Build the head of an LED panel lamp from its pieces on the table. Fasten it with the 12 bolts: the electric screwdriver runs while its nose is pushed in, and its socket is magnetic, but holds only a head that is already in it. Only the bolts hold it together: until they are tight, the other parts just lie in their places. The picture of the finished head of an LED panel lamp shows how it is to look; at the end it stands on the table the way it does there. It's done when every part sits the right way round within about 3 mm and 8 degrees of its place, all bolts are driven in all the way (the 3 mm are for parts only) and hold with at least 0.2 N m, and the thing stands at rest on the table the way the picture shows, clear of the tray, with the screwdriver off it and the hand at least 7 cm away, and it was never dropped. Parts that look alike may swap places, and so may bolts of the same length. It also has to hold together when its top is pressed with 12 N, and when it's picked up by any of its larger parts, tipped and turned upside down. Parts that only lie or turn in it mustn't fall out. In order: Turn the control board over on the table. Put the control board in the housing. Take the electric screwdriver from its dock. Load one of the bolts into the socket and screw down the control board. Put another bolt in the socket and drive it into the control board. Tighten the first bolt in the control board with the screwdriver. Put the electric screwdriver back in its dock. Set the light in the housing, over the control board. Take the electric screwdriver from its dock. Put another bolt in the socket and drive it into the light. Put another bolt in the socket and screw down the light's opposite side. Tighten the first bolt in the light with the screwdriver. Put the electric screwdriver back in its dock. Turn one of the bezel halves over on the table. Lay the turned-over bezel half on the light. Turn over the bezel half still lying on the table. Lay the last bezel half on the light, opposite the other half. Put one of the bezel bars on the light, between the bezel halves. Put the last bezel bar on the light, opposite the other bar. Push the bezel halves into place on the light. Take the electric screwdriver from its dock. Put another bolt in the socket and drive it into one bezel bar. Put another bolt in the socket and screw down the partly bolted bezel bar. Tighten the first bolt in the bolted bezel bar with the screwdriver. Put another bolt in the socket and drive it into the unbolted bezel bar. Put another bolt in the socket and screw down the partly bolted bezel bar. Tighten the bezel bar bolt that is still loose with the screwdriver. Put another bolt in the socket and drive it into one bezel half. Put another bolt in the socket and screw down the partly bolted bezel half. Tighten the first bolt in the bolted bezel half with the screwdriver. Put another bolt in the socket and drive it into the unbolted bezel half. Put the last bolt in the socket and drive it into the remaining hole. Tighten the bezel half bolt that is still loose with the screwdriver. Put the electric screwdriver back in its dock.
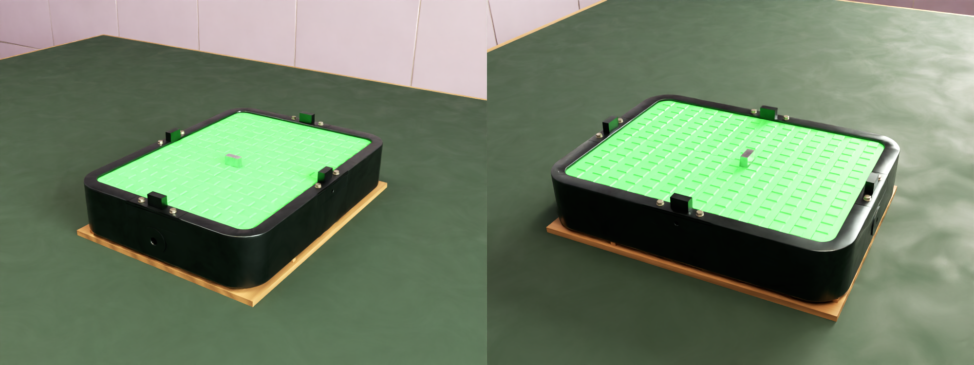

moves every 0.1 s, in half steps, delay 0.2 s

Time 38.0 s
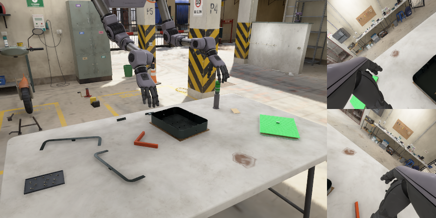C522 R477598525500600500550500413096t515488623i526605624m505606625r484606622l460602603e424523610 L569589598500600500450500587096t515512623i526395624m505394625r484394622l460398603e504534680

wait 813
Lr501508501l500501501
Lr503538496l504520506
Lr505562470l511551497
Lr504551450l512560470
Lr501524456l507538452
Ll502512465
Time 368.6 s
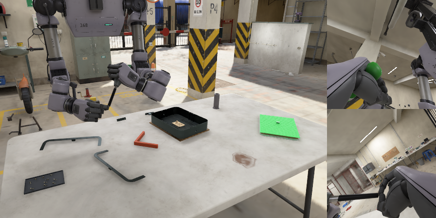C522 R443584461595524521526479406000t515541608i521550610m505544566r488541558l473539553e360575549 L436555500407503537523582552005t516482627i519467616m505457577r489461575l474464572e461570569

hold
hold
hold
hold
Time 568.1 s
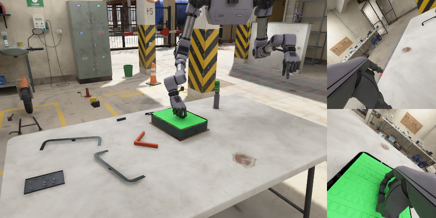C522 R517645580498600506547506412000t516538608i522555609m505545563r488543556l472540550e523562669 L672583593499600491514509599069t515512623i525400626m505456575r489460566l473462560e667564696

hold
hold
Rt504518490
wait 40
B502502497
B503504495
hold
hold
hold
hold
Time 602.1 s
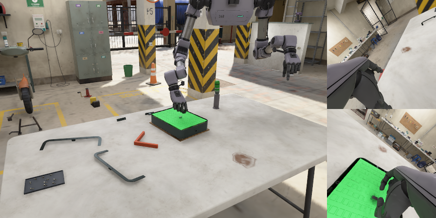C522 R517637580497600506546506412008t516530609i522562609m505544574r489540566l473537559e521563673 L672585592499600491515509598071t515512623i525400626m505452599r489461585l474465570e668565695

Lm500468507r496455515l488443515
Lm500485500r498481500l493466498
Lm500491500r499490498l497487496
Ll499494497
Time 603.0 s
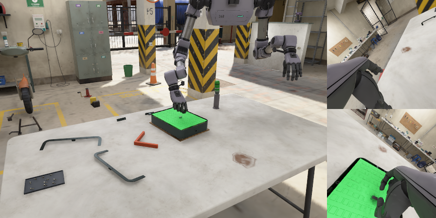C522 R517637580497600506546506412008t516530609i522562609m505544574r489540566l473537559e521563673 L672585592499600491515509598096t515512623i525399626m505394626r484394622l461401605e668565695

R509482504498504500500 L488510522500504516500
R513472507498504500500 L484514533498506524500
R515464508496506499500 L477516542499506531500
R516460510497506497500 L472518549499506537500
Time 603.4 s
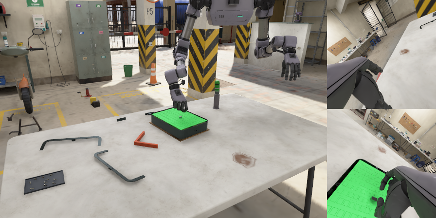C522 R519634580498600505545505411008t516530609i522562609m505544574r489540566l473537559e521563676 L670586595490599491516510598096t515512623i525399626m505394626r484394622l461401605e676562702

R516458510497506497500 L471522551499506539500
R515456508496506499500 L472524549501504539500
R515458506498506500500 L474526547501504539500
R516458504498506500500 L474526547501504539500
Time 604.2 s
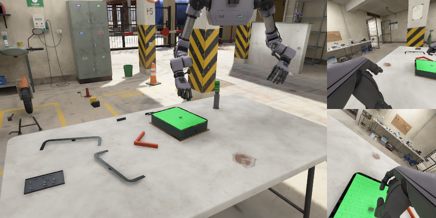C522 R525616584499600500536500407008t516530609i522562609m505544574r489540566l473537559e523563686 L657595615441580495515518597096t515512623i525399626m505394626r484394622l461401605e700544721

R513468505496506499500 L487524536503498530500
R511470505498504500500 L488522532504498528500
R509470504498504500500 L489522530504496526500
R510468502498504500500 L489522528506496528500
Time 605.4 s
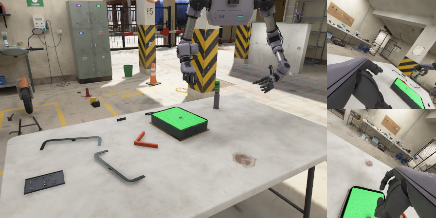C522 R533594587501600494524494403008t516530609i522562609m505544574r489540566l473537559e530564692 L648610638404525489492512599096t515512623i525399626m505394626r484394622l461401605e697546722

R513468507497506497500 L492528531503490530500
R511474507 L493524527502492525500
R508480502500502500500 L495518519502494519500
R504488499500502500500 L495512511501496513500
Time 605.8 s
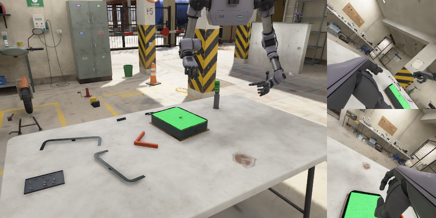C522 R536587588502600492521491403008t516530609i522562609m505544574r489540566l473537559e534565692 L646615645402503481481507598096t515512623i525399626m505394626r484394622l461401605e688552720

R502494500
hold
hold
hold
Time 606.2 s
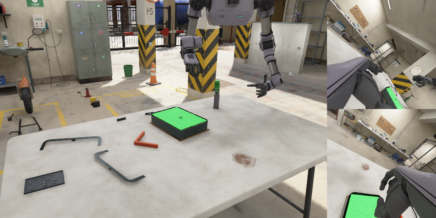C522 R537585588502600492520491402008t516530609i522562609m505544574r489540566l473537559e535565692 L645617646403495478478505597096t515512623i525399626m505394626r484394622l461401605e686553718

L500500502
hold
hold
B498494505
B494483514
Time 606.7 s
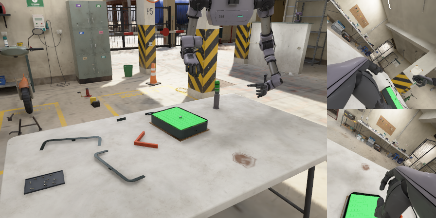C522 R537585588502600492520491402008t516530609i522562609m505544574r489540566l473537559e535565692 L645617647402495478478505597096t515512623i525399626m505394626r484394622l461401605e686553719

B490469524
B487457534
B485447542
B484442547
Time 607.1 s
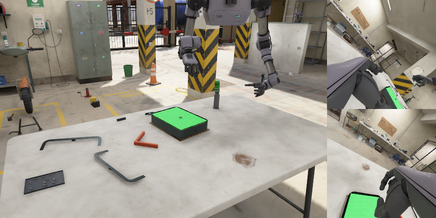C522 R533585588502600492524491403008t516530609i522562609m505544574r489540566l473537559e524565691 L639617652404495474474505596096t515512623i525399626m505394626r484394622l461401605e673553727

B483440547
B483442546
B484446543
B486453538
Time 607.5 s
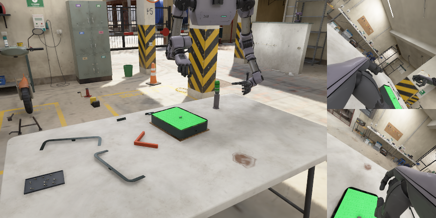C522 R523585585503600492538492408008t516530609i522562609m505544574r489540566l473537559e499565686 L619617663408495461461505592096t515512623i525399626m505394626r484394622l461401605e641553743

B489462531
B492475521
B497489509
L508498500500500500500
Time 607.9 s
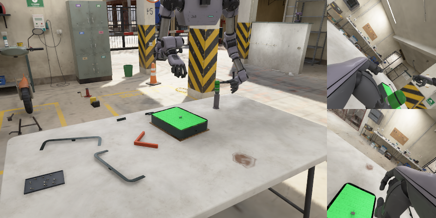C522 R514585582504600493547492412008t516530609i522562609m505544574r489540566l473537559e483565680 L601617670413495451451505587096t515512623i525399626m505394626r484394622l461401605e619553750

hold
hold
hold
R500500500
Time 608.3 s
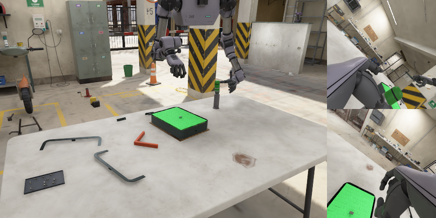C522 R515585582505600493548491413008t516530609i522562609m505544574r489540566l473537559e482565680 L601617670413495450450505587096t515512623i525399626m505394626r484394622l461401605e619553750

hold
hold
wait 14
L496500499
L491500496
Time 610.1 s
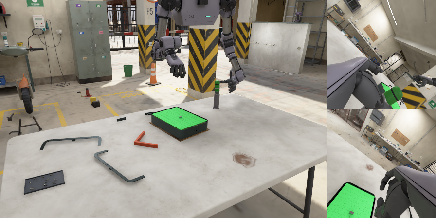C522 R514585582505600493548491413008t516530609i522562609m505544574r489540566l473537559e482565680 L601617670413495450450505587096t515512623i525399626m505394626r484394622l461401605e618553750

L480498489
L465498481
L451498474
L444500466
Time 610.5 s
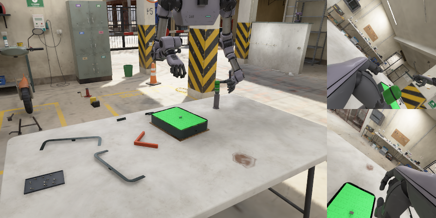C522 R515585582505600493548491413008t516530609i522562609m505544574r489540566l473537559e482565680 L597617668413495450450505587096t515512623i525399626m505394626r484394622l461401605e615554750

L441500463
L443500463
L446500468
L453500474
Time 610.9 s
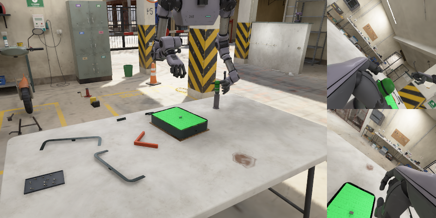C522 R514585582504600493548491413008t516530609i522562609m505544574r489540566l473537559e482565680 L584617660413495450450505587096t515512623i525399626m505394626r484394622l461401605e606556748

L463500481
L474502488
L483502492
hold
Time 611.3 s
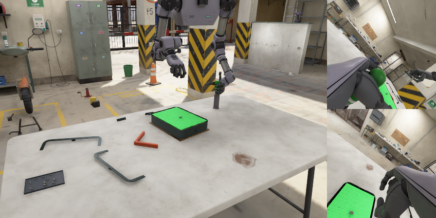C522 R514585582504600493548491413008t516530609i522562609m505544574r489540566l473537559e482565680 L576617656413495450450505587096t515512623i525399626m505394626r484394622l461401605e599557746

L499500498
hold
hold
hold
hold
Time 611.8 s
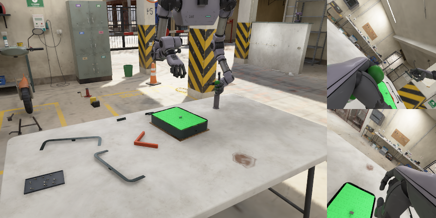C522 R514585582505600493548491413008t516530609i522562609m505544574r489540566l473537559e482565680 L575617655413495450450504587096t515512623i525399626m505394626r484394622l461401605e598557746

hold
Lm500511500r500504500
Lm500533493r502524499l502509503
Li500496499m500556467r505557480l508539501
Lm500547452r504558455l512558477
Lm500523461r502534449l508545453
Lm500505482r500508467l503517457
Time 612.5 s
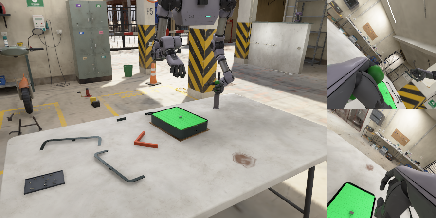C522 R514585582505600493548491413008t516530609i522562609m505544574r489540566l473537559e482565680 L575617655413495450450504587076t515512623i526397625m505445604r488441611l467431610e598557746

Lm500501494
Lr500500489l500500487
Lm500501496r500499488l500499486
Lm500501495r500499487l499499485
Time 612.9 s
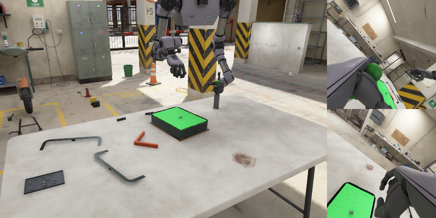C522 R514585582505600493548491413008t516530609i522562609m505544574r489540566l473537559e482565680 L575617655413495450450504587071t515512623i526395625m505456578r489460576l473463574e598557745

Lt500496502i500502501r500499489l499498484
Li499505501m500500496r500499490l499499486
Lt500501500m500500497
Lt500501500i499505500r500499491
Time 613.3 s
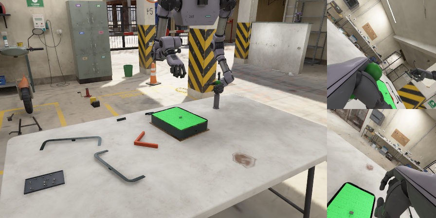C522 R514585582505600493548491413008t516530609i522562609m505544574r489540566l473537559e482565680 L575617655413495450450505587069t515511623i526398626m505456577r489461575l473464573e598557745

Li499504500
Li499504500
Li499504500
Li499504500
Li500504500
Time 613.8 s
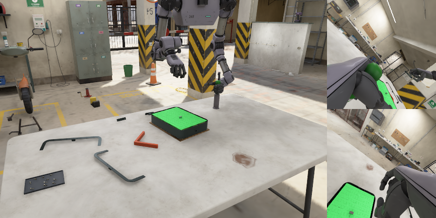C522 R514585582505600493548491413008t516530609i522562609m505544574r489540566l473537559e482565680 L575617655413495450450505587066t515513623i525407626m505456578r489461576l473463573e598557745

Li500504500
Li500504500
Li499504500
Li500504500
Li499504500
Li499504500
